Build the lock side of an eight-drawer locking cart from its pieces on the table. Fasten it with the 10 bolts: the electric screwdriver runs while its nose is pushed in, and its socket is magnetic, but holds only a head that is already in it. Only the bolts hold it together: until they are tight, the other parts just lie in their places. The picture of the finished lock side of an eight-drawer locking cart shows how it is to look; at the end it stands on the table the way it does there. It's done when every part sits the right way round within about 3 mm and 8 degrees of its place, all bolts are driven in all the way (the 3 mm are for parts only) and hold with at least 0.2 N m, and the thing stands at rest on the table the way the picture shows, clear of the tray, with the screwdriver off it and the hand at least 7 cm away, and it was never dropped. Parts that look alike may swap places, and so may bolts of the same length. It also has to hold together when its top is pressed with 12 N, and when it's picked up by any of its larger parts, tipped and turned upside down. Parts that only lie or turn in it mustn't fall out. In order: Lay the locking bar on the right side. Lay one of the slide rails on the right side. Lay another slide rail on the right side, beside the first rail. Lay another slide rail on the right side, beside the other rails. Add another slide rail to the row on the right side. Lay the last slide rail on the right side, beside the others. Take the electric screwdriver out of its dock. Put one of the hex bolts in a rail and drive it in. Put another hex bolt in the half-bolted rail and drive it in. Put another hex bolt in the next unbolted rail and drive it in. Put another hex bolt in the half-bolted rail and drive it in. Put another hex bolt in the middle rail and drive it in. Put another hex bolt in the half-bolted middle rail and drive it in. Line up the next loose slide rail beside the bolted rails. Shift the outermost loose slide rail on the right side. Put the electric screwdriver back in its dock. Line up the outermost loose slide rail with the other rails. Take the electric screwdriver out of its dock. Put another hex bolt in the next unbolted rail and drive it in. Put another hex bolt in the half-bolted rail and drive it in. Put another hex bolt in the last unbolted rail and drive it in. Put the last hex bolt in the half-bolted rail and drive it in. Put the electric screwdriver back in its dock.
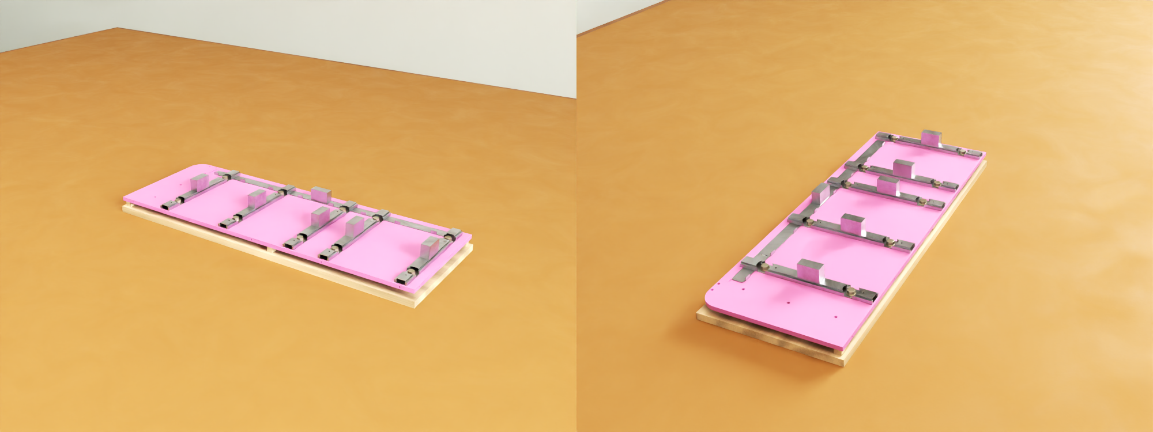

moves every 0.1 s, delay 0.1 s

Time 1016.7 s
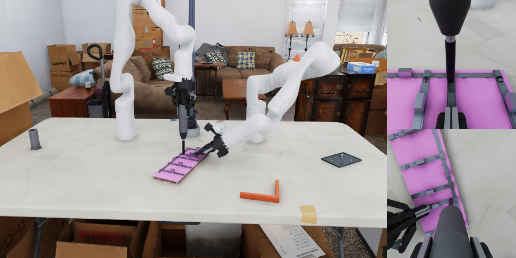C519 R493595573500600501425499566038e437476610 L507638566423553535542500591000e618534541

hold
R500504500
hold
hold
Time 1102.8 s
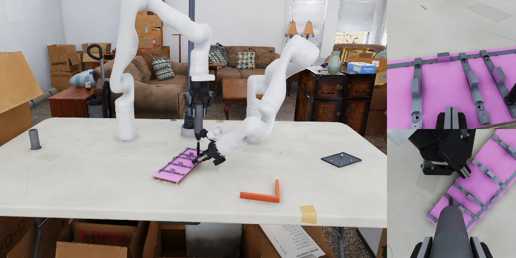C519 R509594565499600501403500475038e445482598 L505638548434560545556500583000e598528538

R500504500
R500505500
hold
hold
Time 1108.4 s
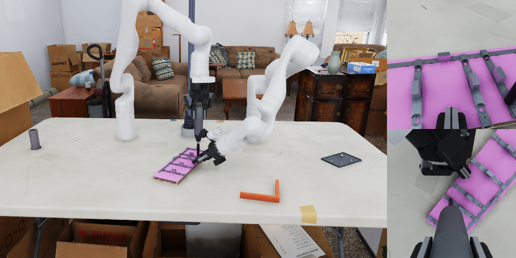C519 R509595565499600500403499475038e446483597 L505638547434560545556500583000e598528538

hold
hold
hold
hold
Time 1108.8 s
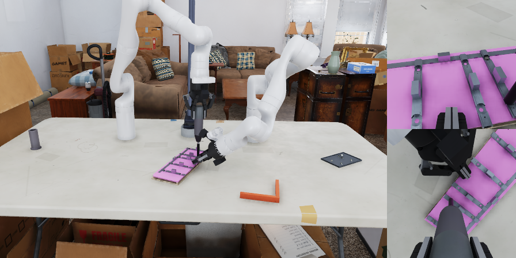C519 R509595565499600501403499475038e446483597 L505638547434560545556501583000e598528538

R500504500
hold
hold
hold
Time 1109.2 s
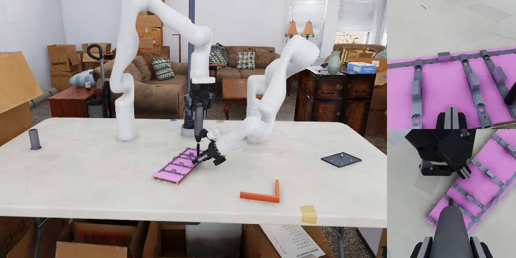C519 R509596565499600501403499475038e446483597 L505638547434560545556501583000e598528538

hold
hold
R500504501
hold
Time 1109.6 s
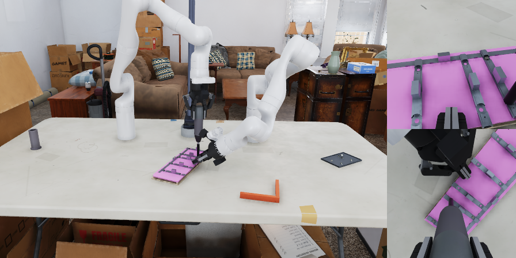C519 R509596565499600501403499475038e446483597 L505638547434560545556500583000e598528538

R499504500
R500504500
R499505501
hold
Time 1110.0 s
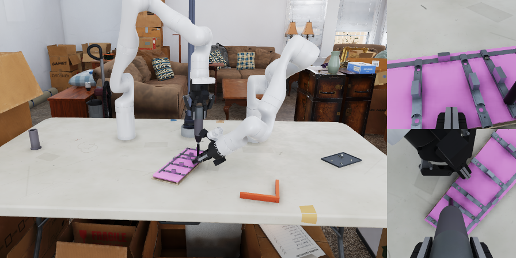C519 R509596565499600501403499475038e446483597 L505638547434560545556500583000e598528538

hold
hold
R500504500500500500500
hold
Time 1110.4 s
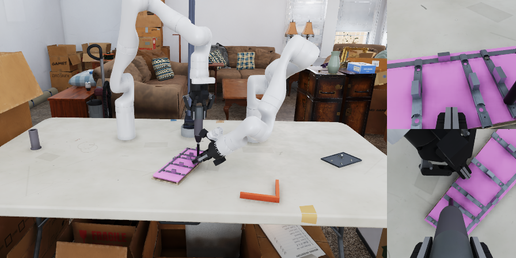C519 R509596565499600500403499475038e446483597 L505638547434560545556500583000e598528538

hold
hold
hold
hold
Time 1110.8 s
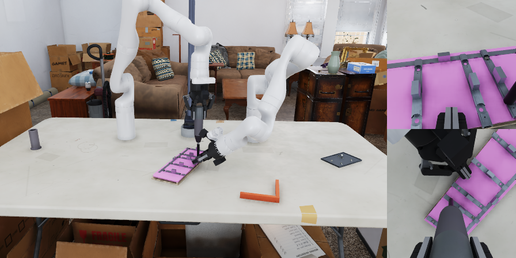C519 R509596565499600500403499475038e446483597 L505638547434560545556500583000e598528538

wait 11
R500503500
R500500500
R499497500
R499495500
R499493500
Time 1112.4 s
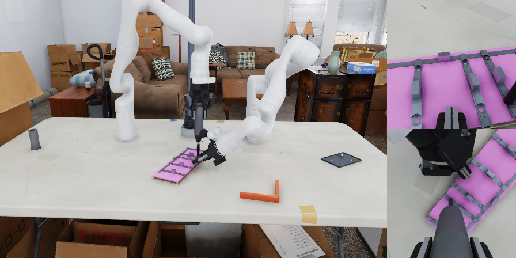C519 R509595565499600500403499475038e445482597 L505638547434560545556500583000e598528538

R500489500
R500485501 L500502501500500499509
R500488504 L500499501
R500490504 L502493499
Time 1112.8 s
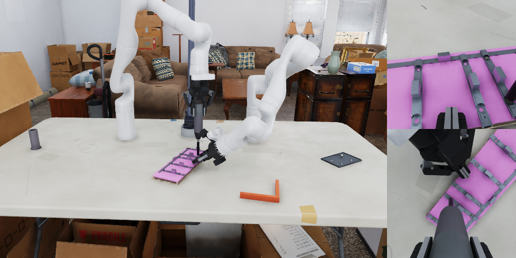C519 R509591565499600501403499475038e444481599 L505638547434560545556500583002e598528538

L505484495
L512477490501499498504
L521477485503495493500
L531480482505492489500
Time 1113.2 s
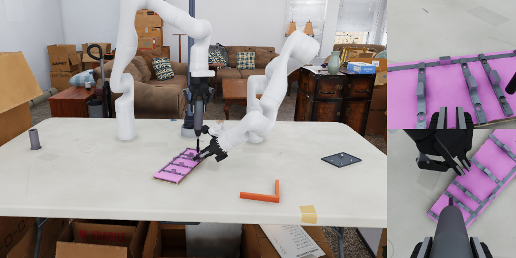C519 R509590566499600500403499475038e444481599 L509632545435561545555498584009e599520543

L539483485506490487500
L545487492506489486500
L547491499506488486500
L548495503506488487500
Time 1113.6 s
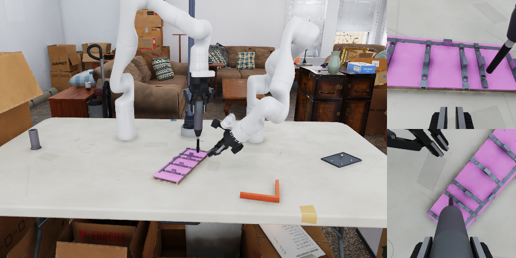C519 R509590566499600501403499475038e444481599 L526625540441570540539482590009e600508552

L547497507506488487500
L547497508505487487500e500477523
L546497510504487487500
L547498510504487487500
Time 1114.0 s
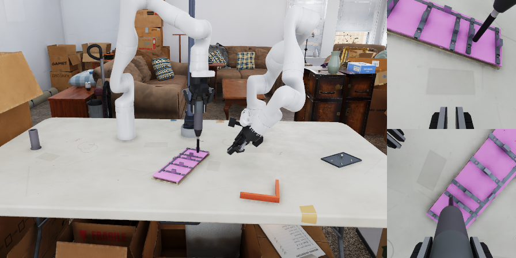C519 R509590566499600501403499475038e444481599 L546624543447577535517469593009e602498562

L547498512504487487500
L547498512504486487500
L547498512503486487500
L547499512503486488500
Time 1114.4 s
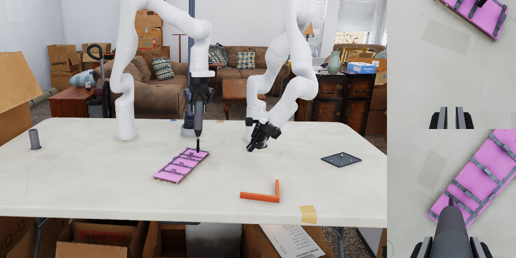C519 R509590566499600501403499475038e444481599 L566623548455584530491463592009e602491571

L548499511503486488500
L548500510503485489500
L547499511502485489500
L547499511501484489500
